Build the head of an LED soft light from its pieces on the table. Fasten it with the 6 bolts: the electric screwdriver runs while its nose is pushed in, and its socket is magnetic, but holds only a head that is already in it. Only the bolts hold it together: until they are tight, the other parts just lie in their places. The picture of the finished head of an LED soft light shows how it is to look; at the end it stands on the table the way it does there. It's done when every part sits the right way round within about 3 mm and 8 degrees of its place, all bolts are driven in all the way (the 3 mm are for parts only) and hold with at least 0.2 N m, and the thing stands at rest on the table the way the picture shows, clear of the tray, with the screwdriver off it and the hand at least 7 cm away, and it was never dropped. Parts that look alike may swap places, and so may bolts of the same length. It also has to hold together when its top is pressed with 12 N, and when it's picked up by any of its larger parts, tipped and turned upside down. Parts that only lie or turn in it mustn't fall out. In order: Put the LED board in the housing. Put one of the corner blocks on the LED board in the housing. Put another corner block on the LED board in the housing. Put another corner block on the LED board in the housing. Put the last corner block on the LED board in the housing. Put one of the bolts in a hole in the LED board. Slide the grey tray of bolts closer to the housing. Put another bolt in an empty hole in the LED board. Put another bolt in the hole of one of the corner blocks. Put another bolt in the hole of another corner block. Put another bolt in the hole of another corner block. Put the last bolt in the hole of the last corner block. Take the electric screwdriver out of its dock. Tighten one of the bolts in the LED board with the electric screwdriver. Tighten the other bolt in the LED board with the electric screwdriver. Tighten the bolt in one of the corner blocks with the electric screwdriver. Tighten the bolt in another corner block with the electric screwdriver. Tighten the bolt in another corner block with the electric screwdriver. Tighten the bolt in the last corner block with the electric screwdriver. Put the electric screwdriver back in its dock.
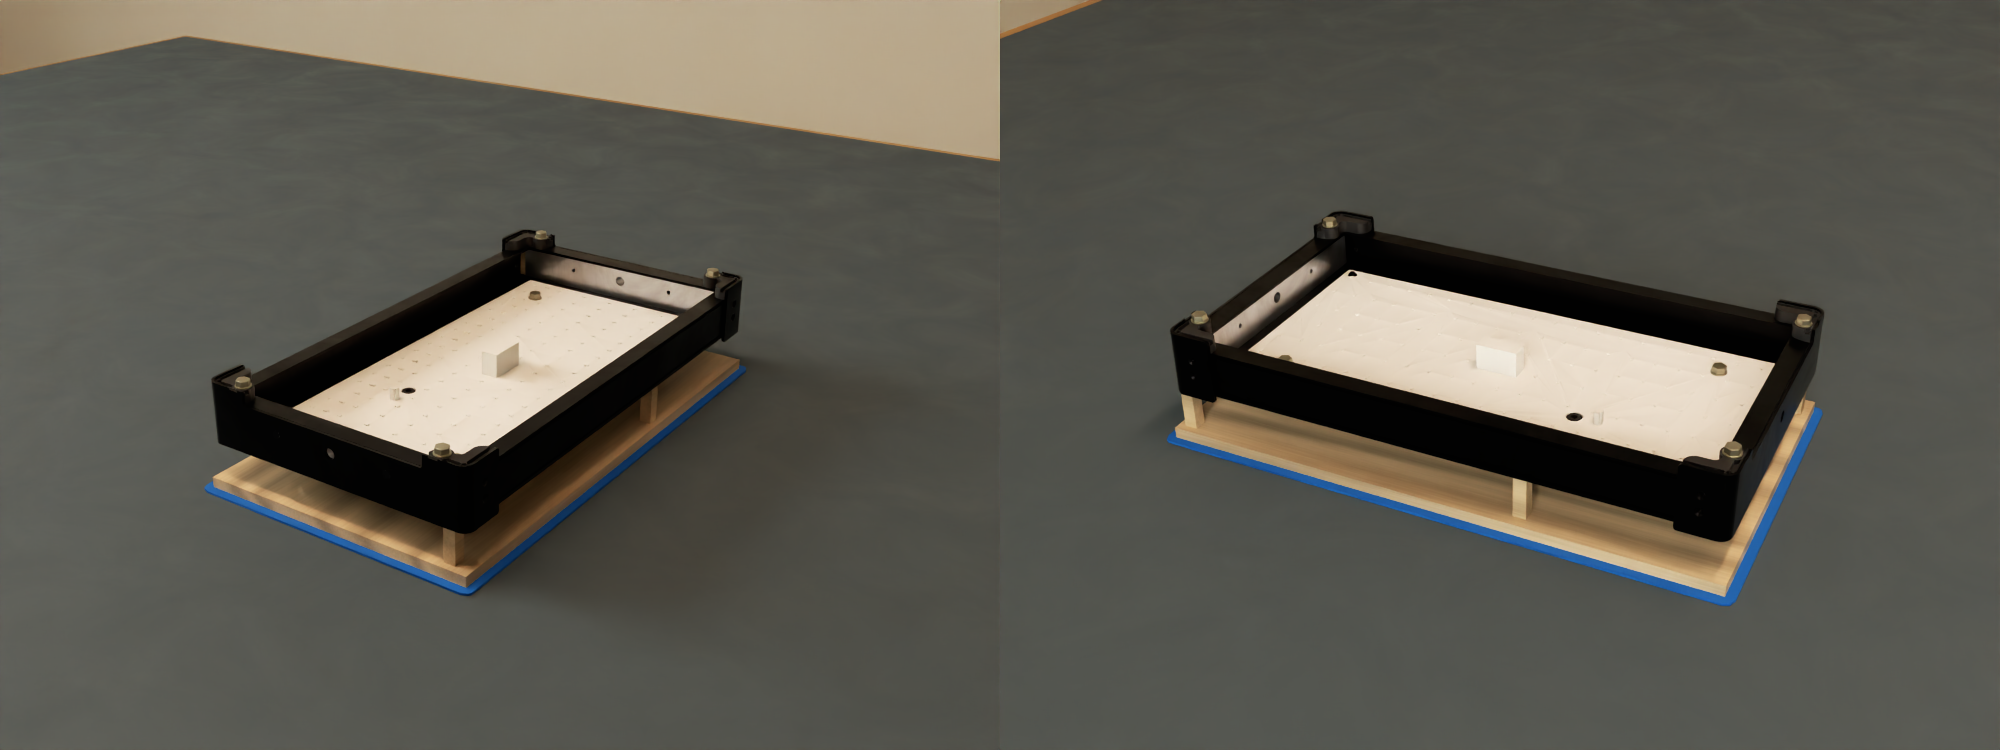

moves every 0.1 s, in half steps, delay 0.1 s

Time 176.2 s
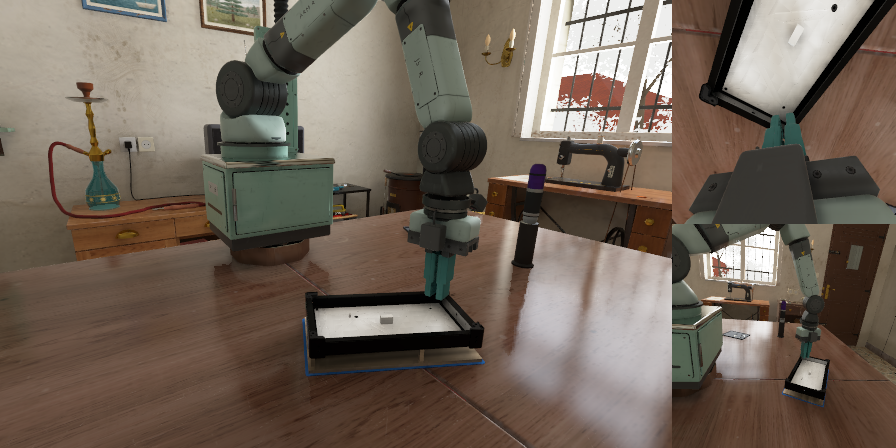C515 R543563379500600500425500566008e520432411

R497490495
R498484500
R500480500
R500480500
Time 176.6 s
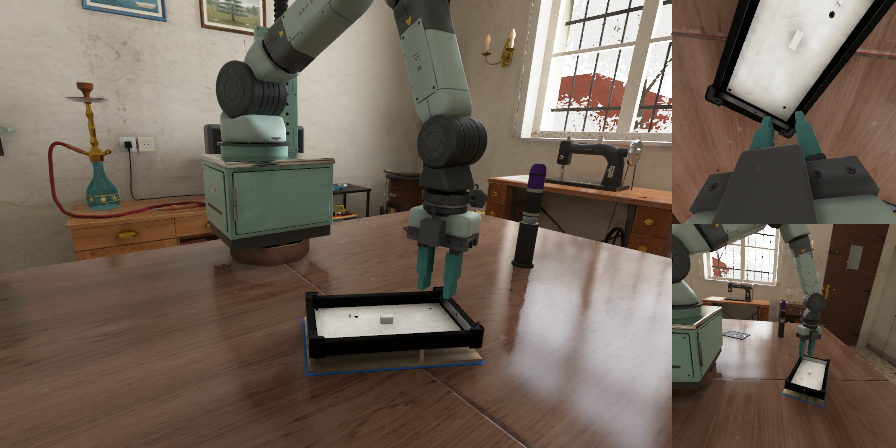C515 R543560378500600500425500566040e519431411

hold
hold
hold
hold
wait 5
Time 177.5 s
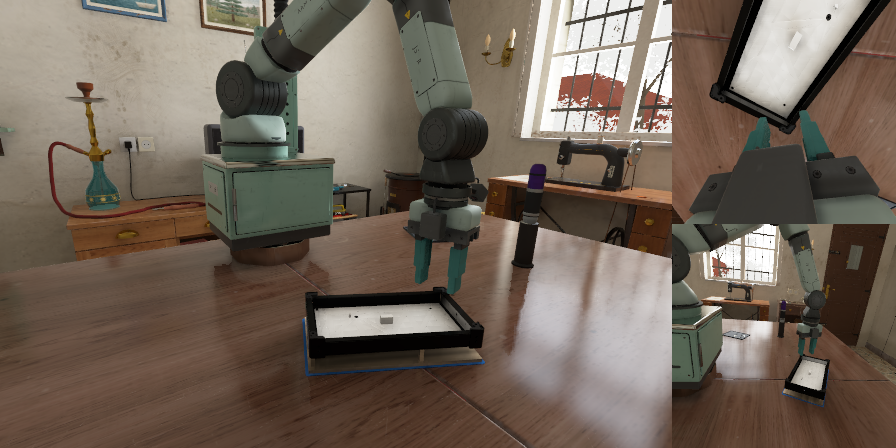C515 R543558378500600500425500566044e518429412

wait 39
R500496500
R500486500
R503478508500496500500
R508478531500484500500
R514484557500468500540
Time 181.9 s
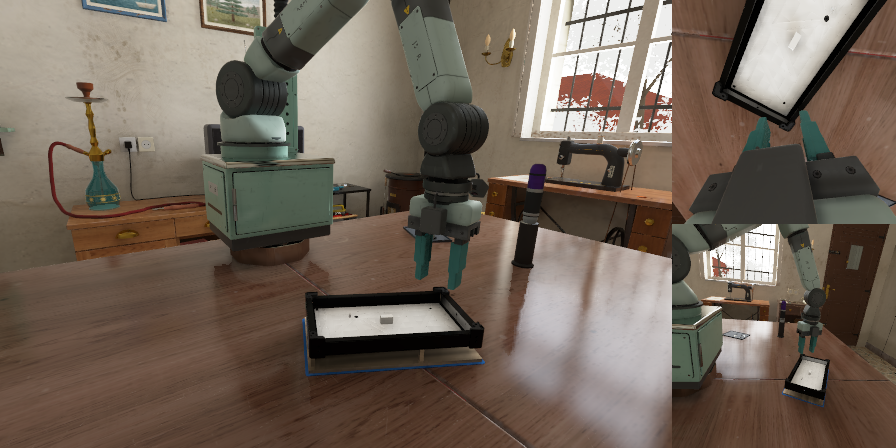C515 R543556379500600500425500566044e518427413

R521492578500450500540
R523494588500440500540
R523496594500436500533
R524496599500434500500
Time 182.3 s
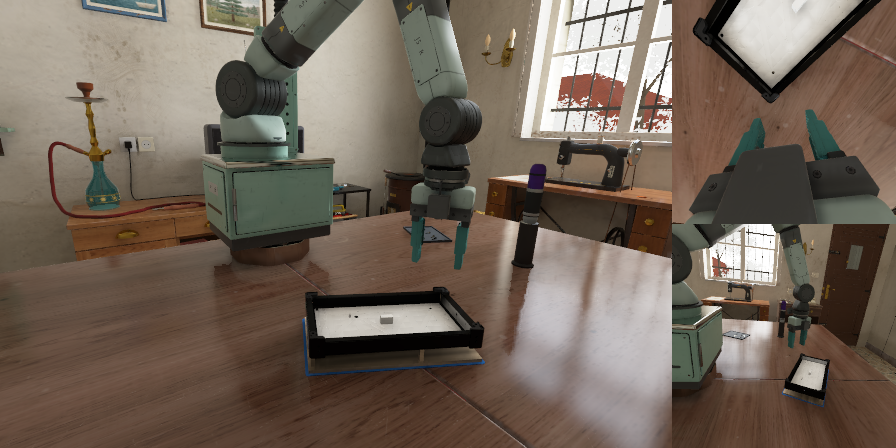C515 R546553394500600500408500538067e518423421

R526498601500434500500
R526498601500436500500
R527500605500436500500
R525502603500440500500
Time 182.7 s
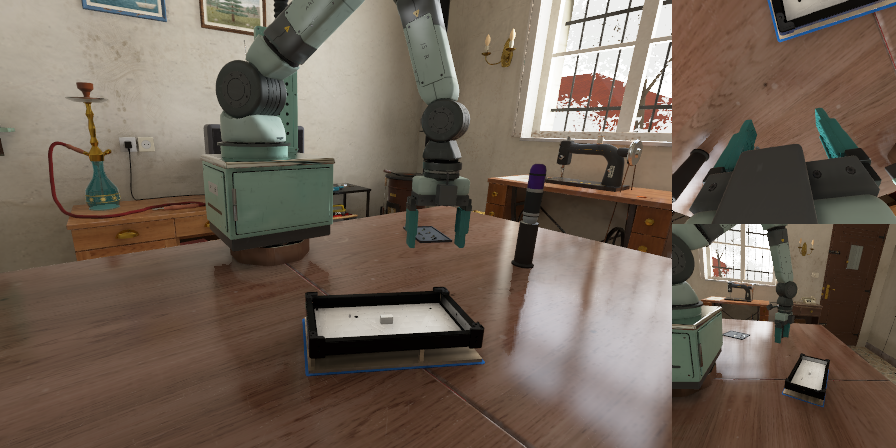C515 R552553415500600499400500491086e521420431

R525500603502440500500
R527500605502438500500
R527500603500440500500
R525500605500440500500
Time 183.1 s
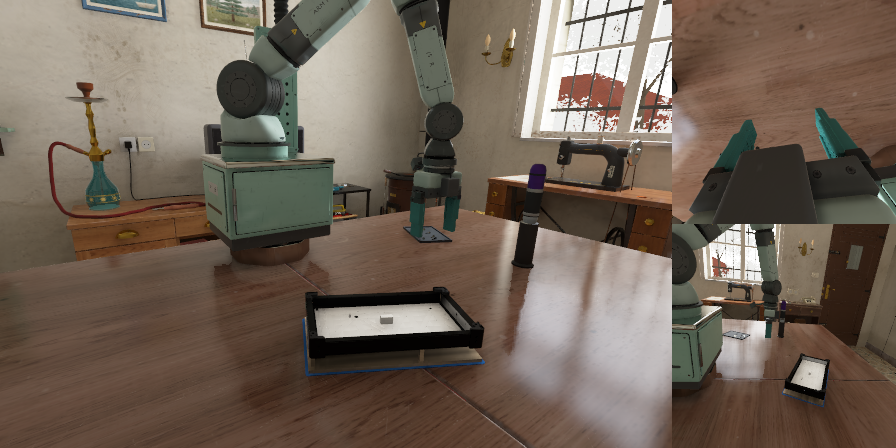C515 R557553437500600500415500448086e524420443

R525500605500438500500
R527502603500438500500
R527504605500438500500
R527504605500438500500
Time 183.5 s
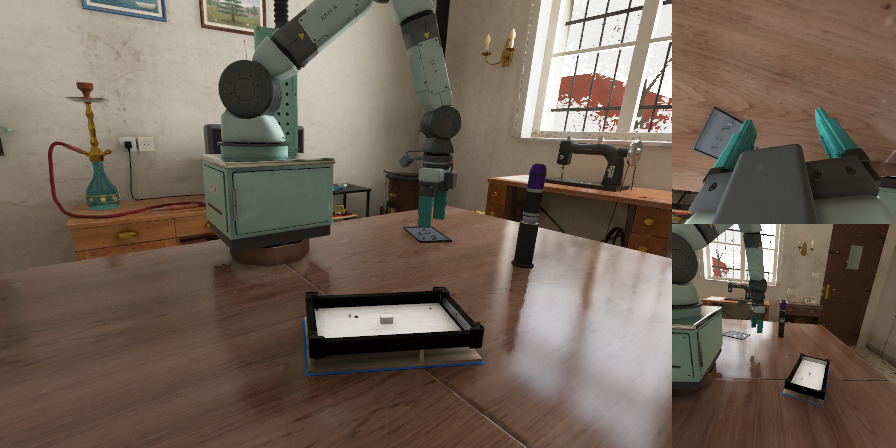C515 R562553459500600500447500416086e526421455

R525502605500436500500
R524504601500436500500
R524504597500436500500
R521506590502438500500
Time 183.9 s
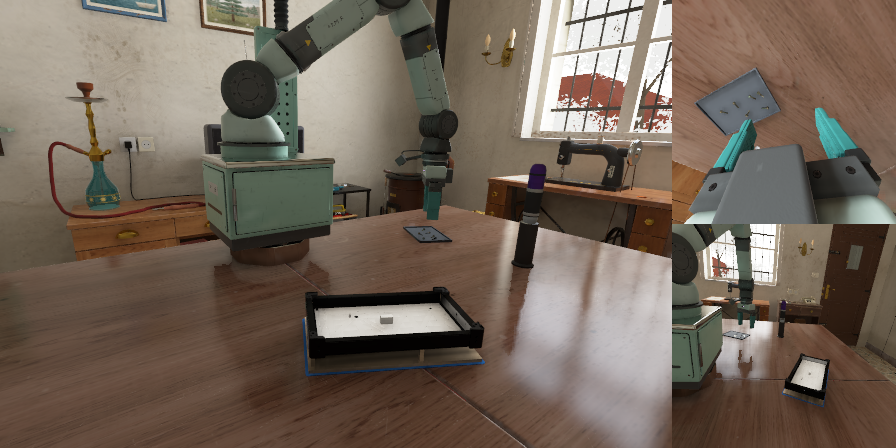C515 R567554481500600500490500400086e529425465

R519506578502444500500
R515506565500456500500
R511506546500472500500
R508506531500486500500
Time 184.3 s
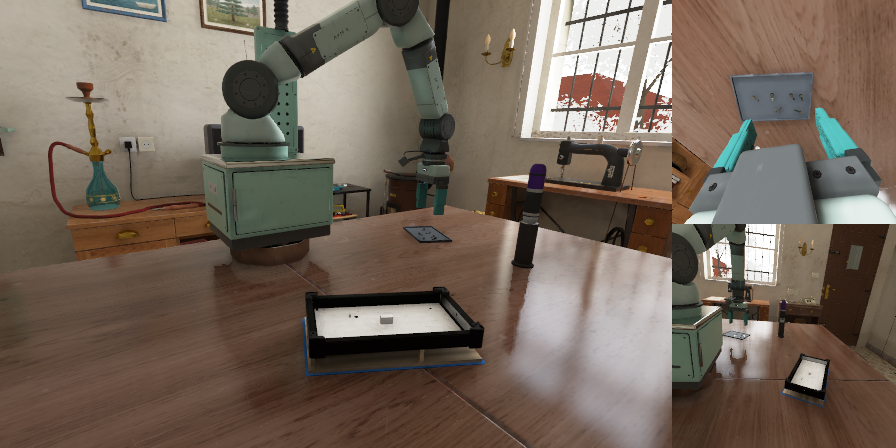C515 R571555498500600500530500405086e531430471

hold
R501502504
hold
R500500500
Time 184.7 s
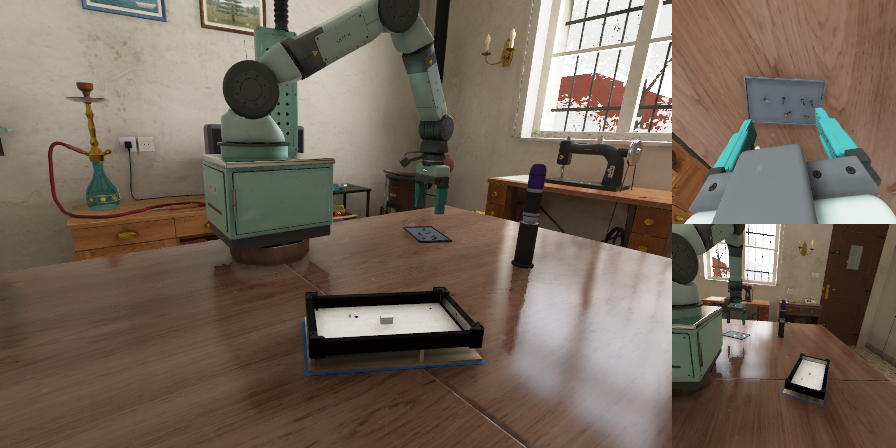C515 R572556502500600500536500407086e532432473

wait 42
R500500500500496502500
R498498500497486508500
R496498497494474515500
R495500495489460523500
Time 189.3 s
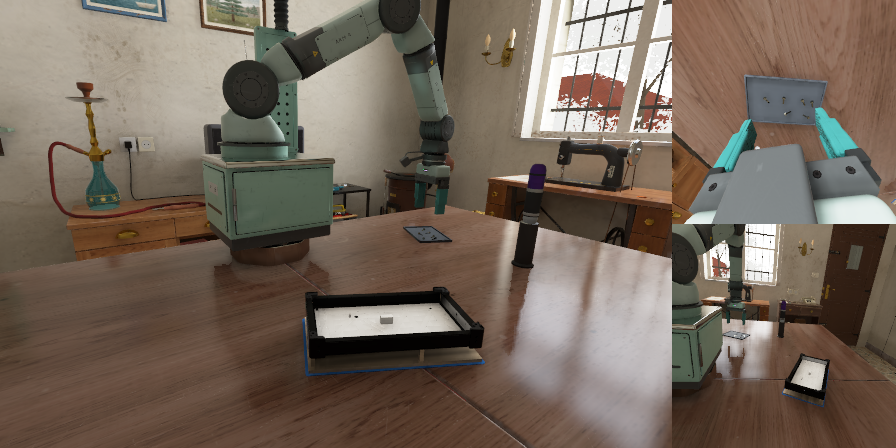C515 R572556502498600499540500408086e533433472

R495502495482450526500
R492502497478446527500
R492502497476446525460
R490504497474446523460
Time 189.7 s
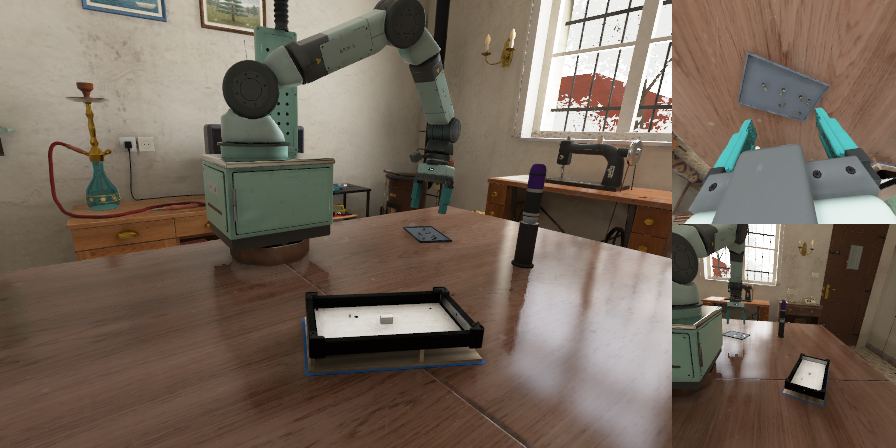C515 R571556501483597484568499427086e536440474

R492504497471444520460
R493506495467444517461
R493508495468446513500
R492510497466446509500
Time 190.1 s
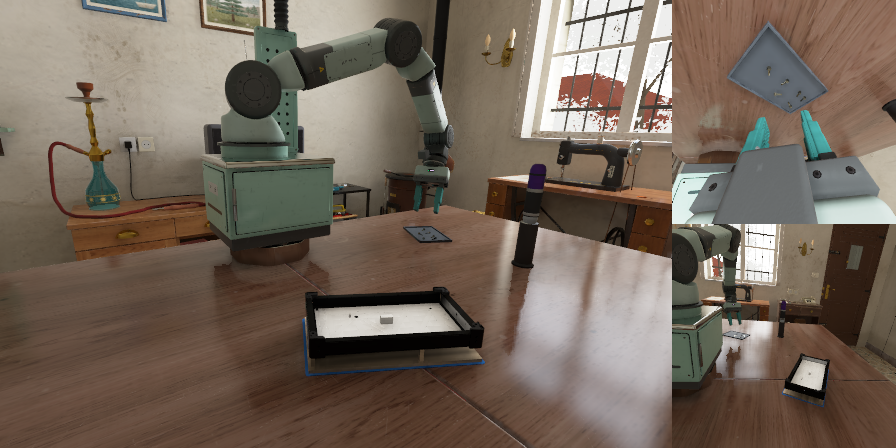C515 R569556500481588457591500459040e537448485

R494508497467446507500e483526558
R494510497465446503500
R494512497464446499500
R494514499464444497500
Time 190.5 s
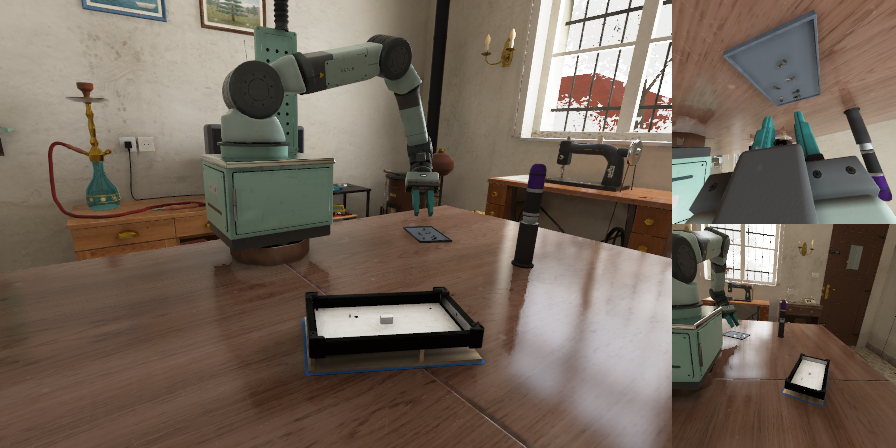C515 R568558500499574433600500498030e533454498

R498514498465444493500
R498514498467446489500
R496516499470448487500
R496520499475456488500
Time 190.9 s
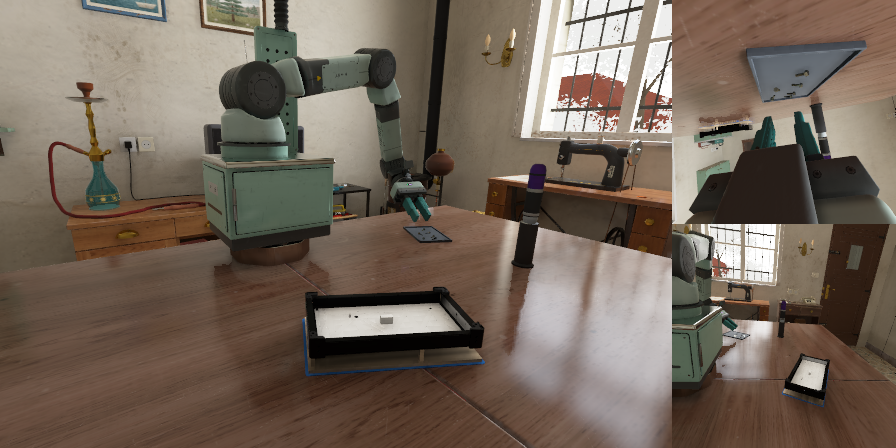C515 R567561499532554422593499538030e526459512

R498522502483470489500
R500522502493484493500
R500516500498494498500
R500510498
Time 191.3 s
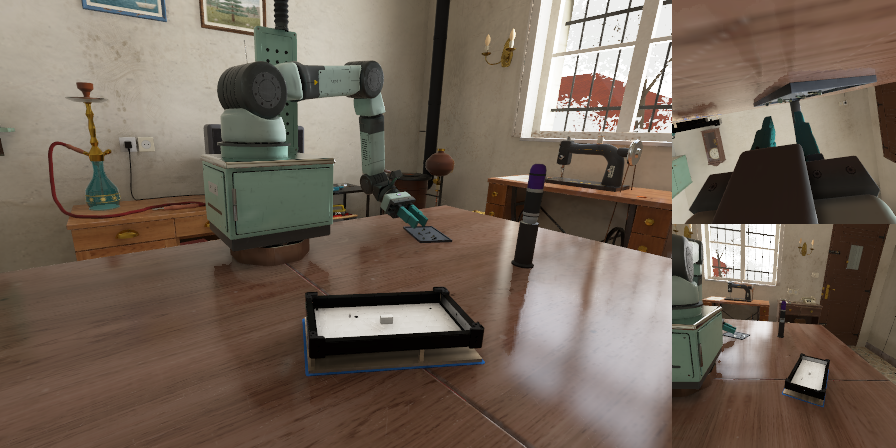C515 R566566499554541426581499559030e520465520

hold
hold
hold
hold
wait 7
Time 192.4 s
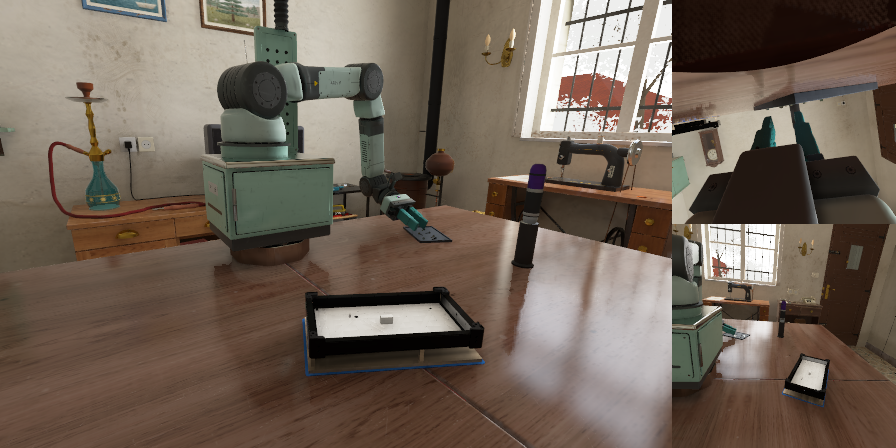C515 R566567499554541427581499559030e520466520

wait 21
R500502500500500500482
R500506500
R500510500
R500510500
R500508500500498500500
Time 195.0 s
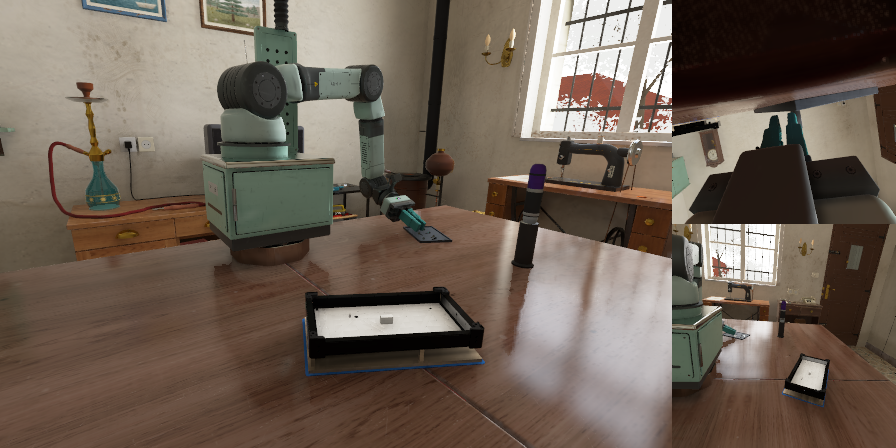C515 R566568499554541427581499559012e520467520

R500506500
R498508500
R500506500
R500506500
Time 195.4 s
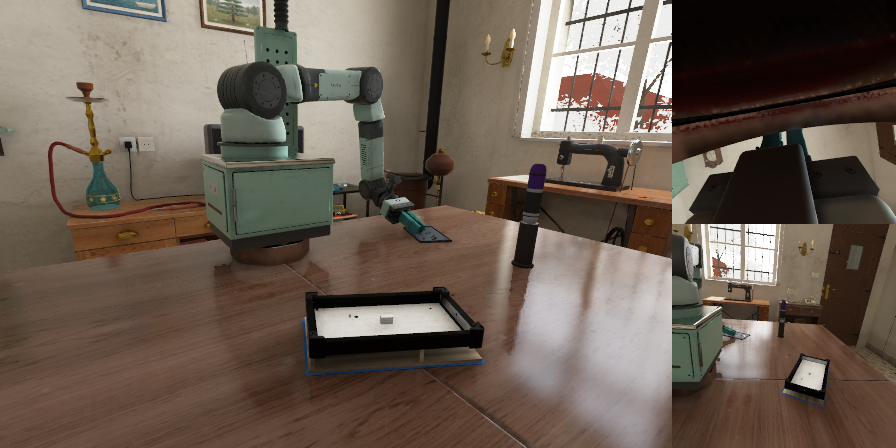C515 R566570499555541427580499560012e520468521

hold
R500504500
hold
R500504500
R500500500
hold
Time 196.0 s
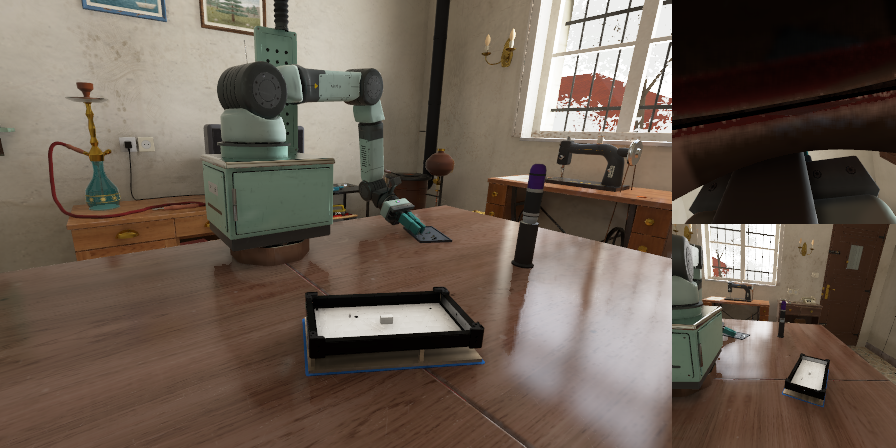C515 R566571499555541427580499560012e520469521

hold
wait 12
R500500500500500500497
R500500500500500500497
R500500500500500500505
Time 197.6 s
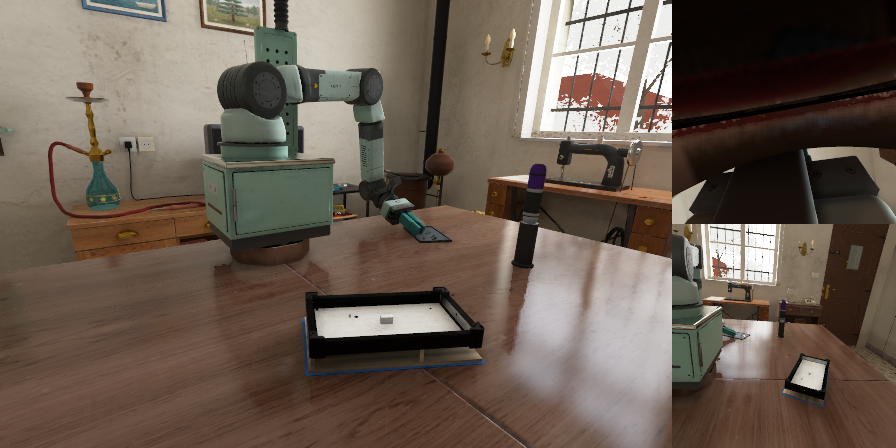C515 R566571499555541427580499560012e520469521

R500500500500500500505
R500500500500500500505
R500500500500500500505
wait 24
R500492500
R500482500
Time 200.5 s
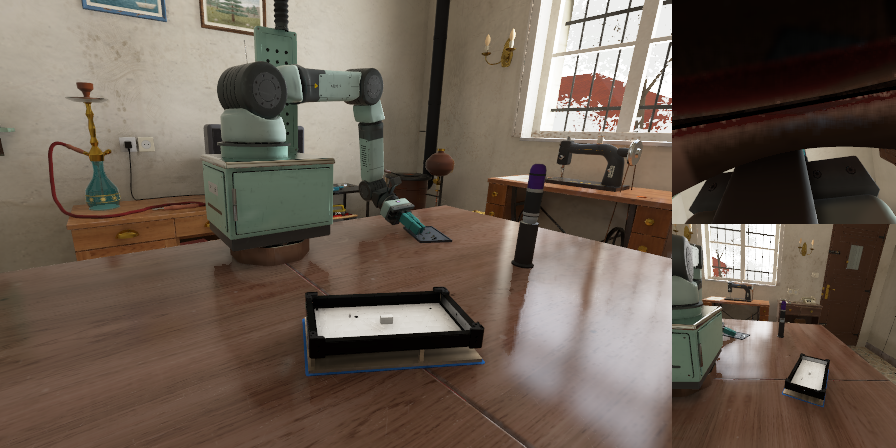C515 R566570499555541427580499560006e520469521

R494470487502506500500
R484462469504516503500
R477462452509534505500
R472466441517550509500
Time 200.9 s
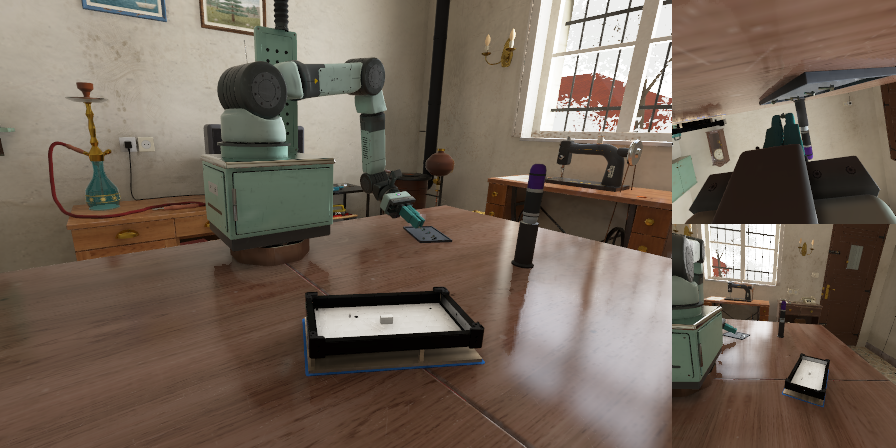C515 R564564495549543424584499554006e521463519

R469472433521560509500
R467476433521562507500
R466480430521562505500
R465482424522562501500
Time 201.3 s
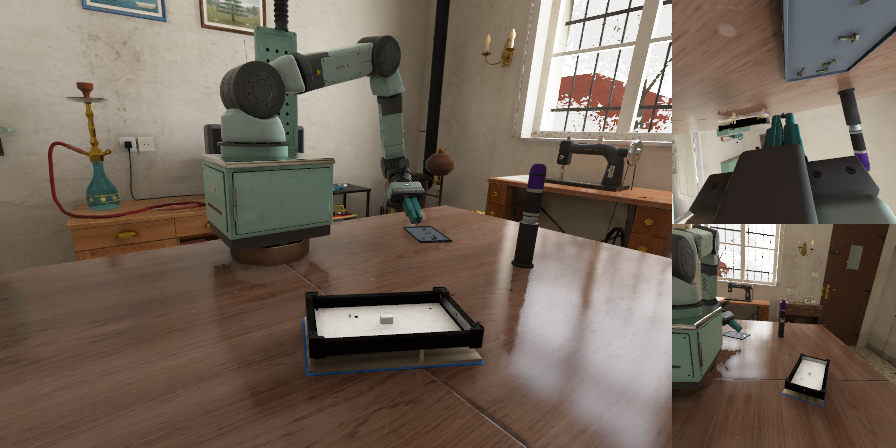C515 R558558481512557418599499514006e529452504

R463484422520562499500
R461486420521562497500
R460488417521562495500
R462488418521562493500
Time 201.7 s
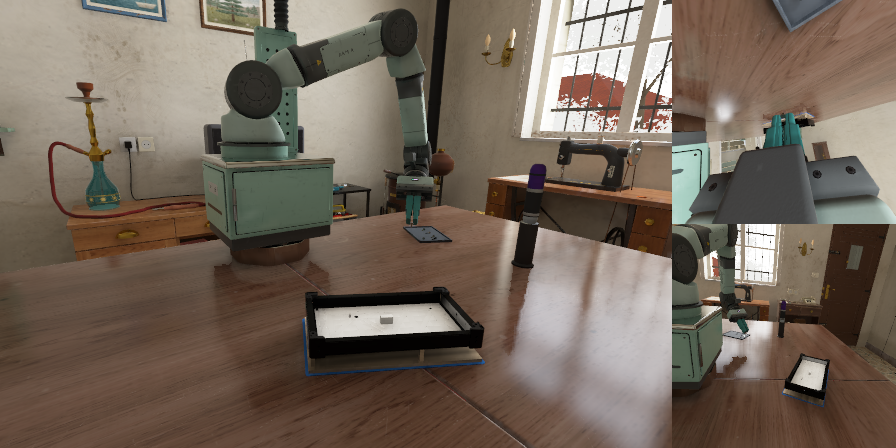C515 R550555464479569430595499470006e535442485

R462490416520562489500
R460490415518560488500
R458492413516560486500
R458492415514560484500
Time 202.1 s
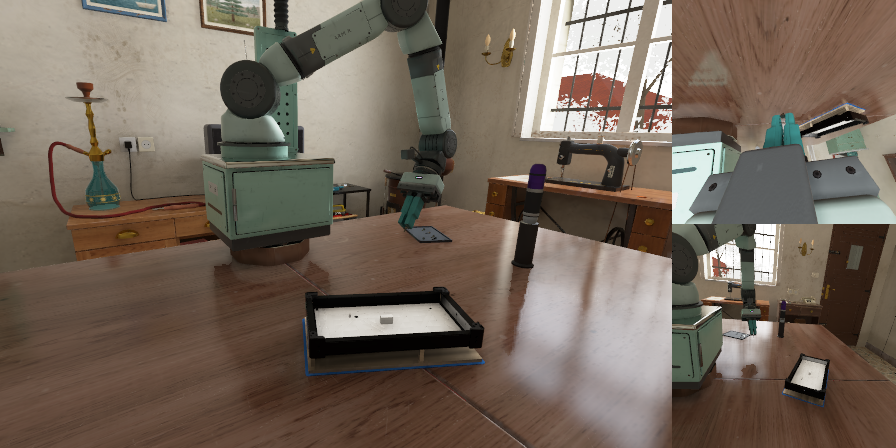C515 R542553446458579456572499431006e535433462

R460494413513560484500
R460494413511562481500
R460496415509560481500
R460496413505560479500
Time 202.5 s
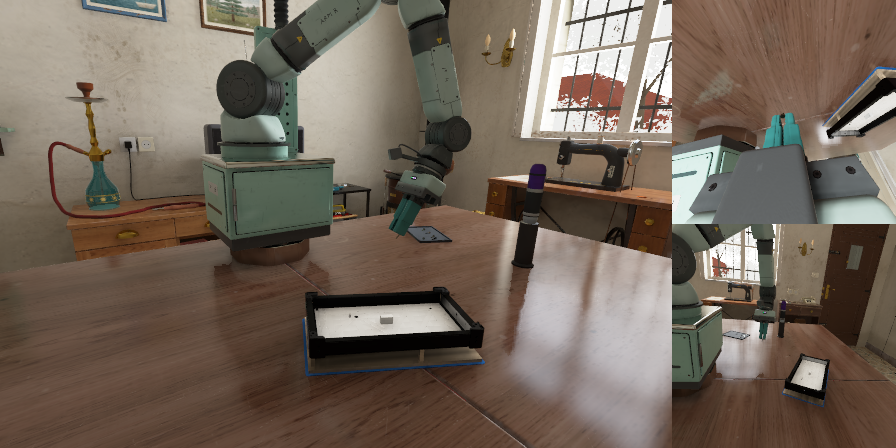C515 R534551428456588483535500406006e528426440

R460498413503560480500
R458498413501562478500
R456500413499562478500
R458500415497560479500
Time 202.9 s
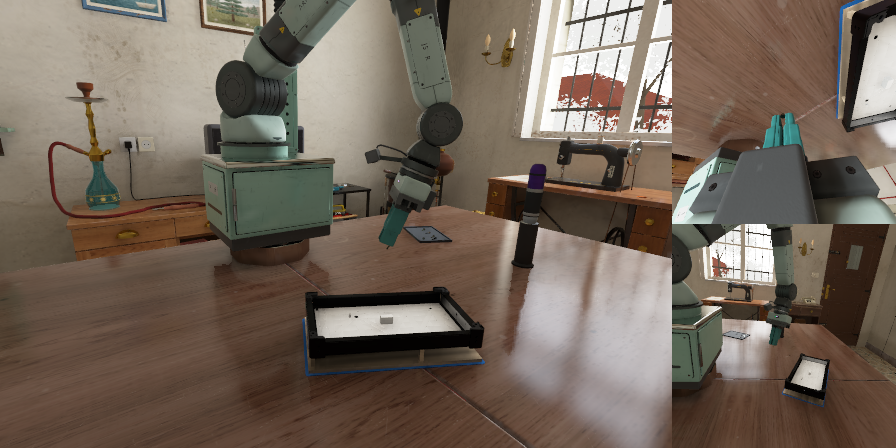C515 R525551409467594503491500400006e517421421

R462502416495560481500
R460502413491560480500
R462504416488560482500
R463504420486560482500
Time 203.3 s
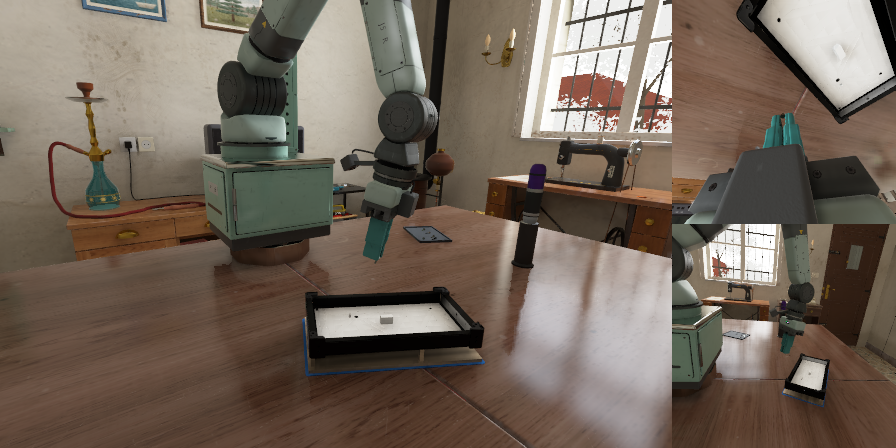C515 R517551391484598509449500414006e504419407

R463506420484560484500
R461506422484562486500
R464508426484560487500
R466508428481560489500
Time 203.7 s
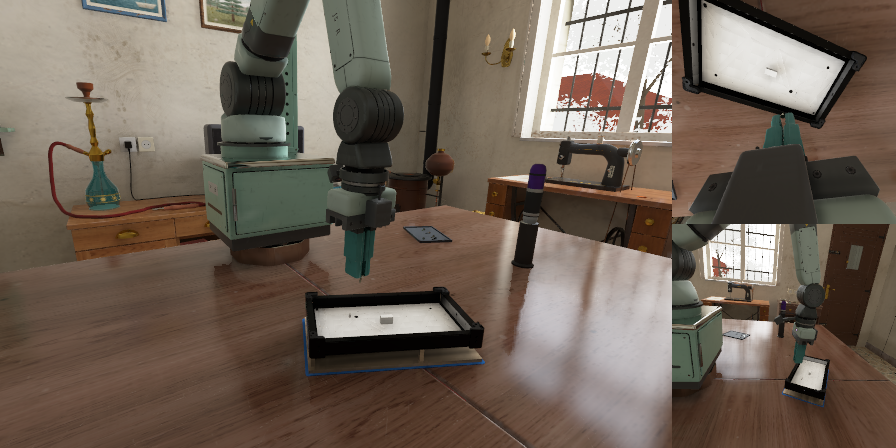C515 R509553374498600502417500445006e494418399

R468512431479558493500
R467516433479558495500
R475520448484542498500
R483526465492522499500
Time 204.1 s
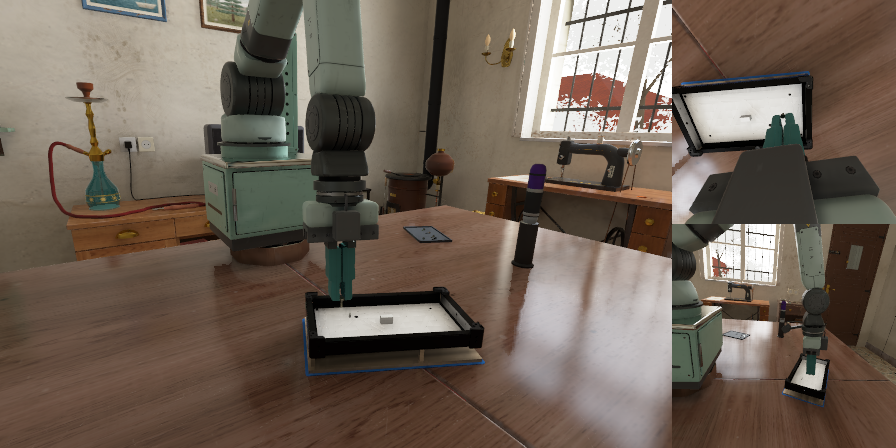C515 R503556360502599488401500483006e491421396

R492528483
R497528493
R500524500500500500500
R500518500
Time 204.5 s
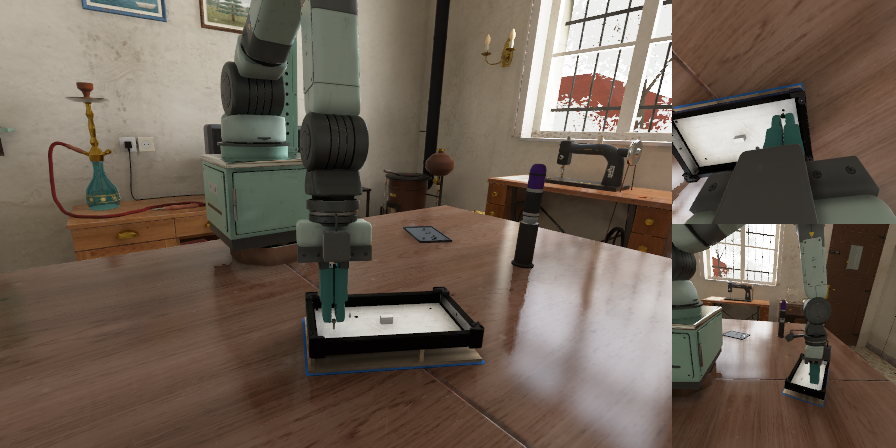C515 R501561357501599486401500489006e492426392

R500510500
hold
hold
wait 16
R502504500
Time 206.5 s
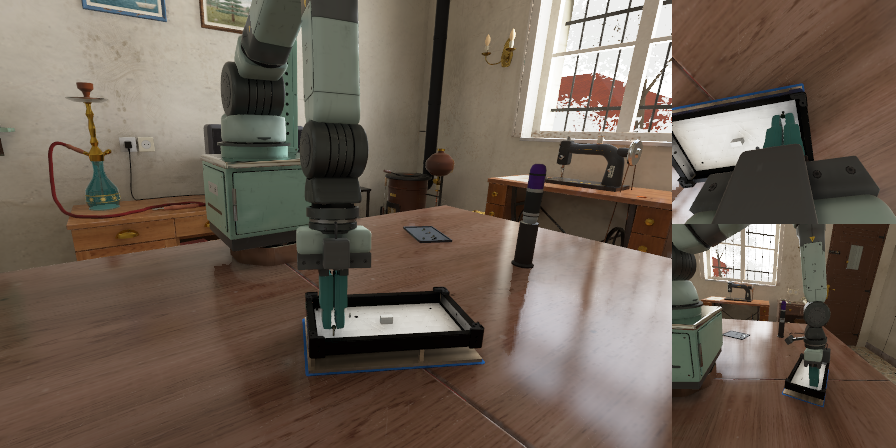C515 R501563357501599486401500489006e493428390

R502508500502500498500
R500506500
R498502500
hold
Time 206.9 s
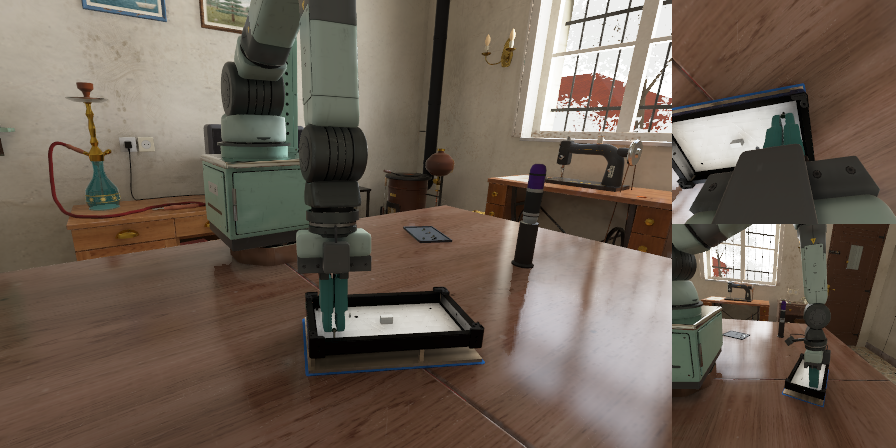C515 R501564357502599487401501489006e492429389

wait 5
R500502500
hold
R500504500
R500504500
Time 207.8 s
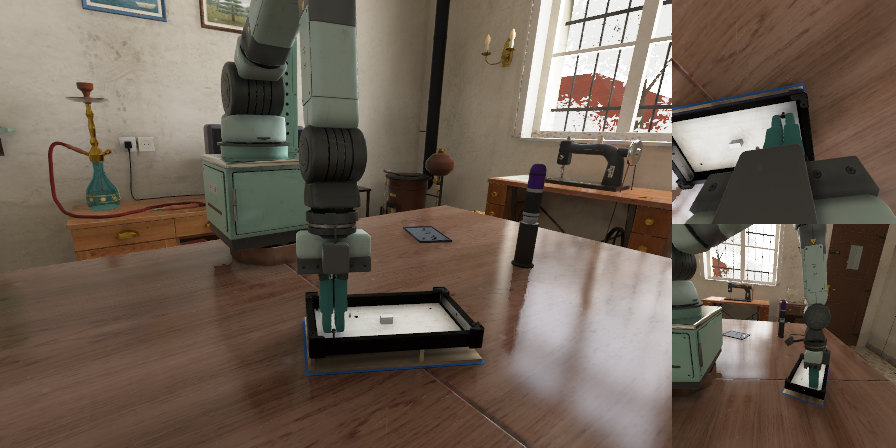C515 R501564357502599487401501489006e492429389

R500506500
hold
R500506500
hold
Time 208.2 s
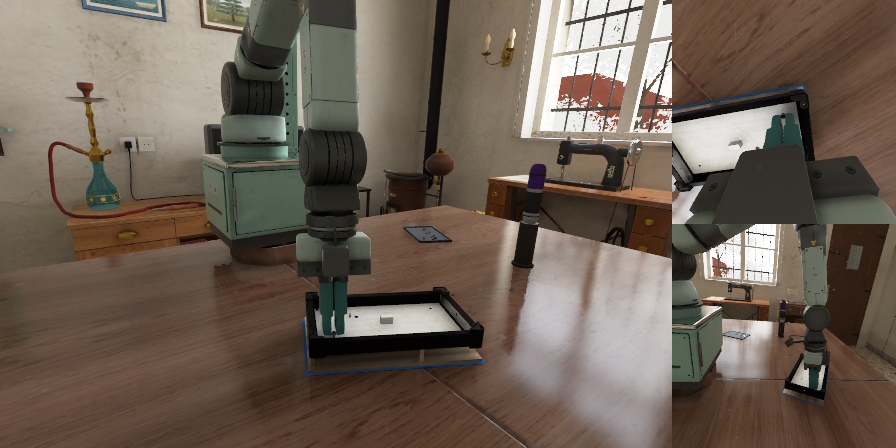C515 R501565357502599487401501489006e492430389

R500504500
R500504500
hold
R500502500
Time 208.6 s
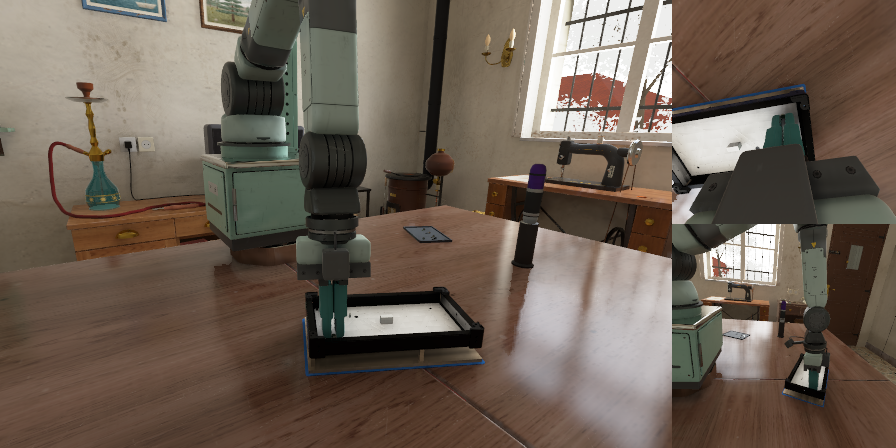C515 R501566357502599487401501489006e492430388

R500502500
hold
R500502500
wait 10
R500502500500500500514
R500502500500500500506
hold
hold
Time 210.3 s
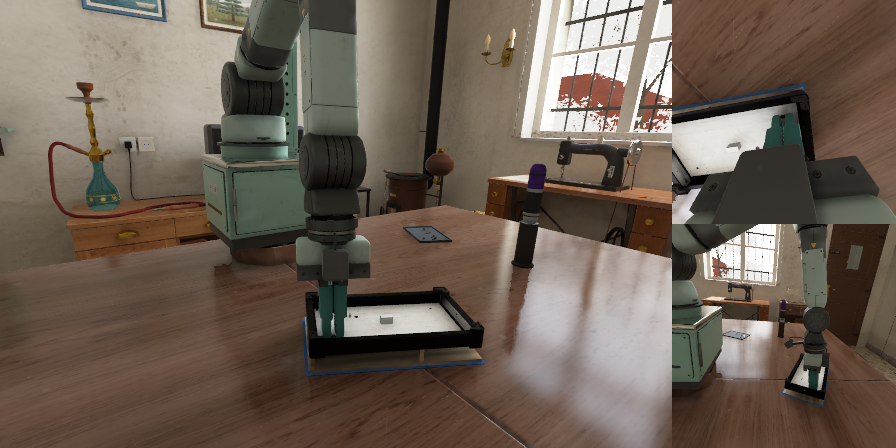C515 R501567357502599487401501489009e492431388

R500498500
R500492500
R500486500
R500482500
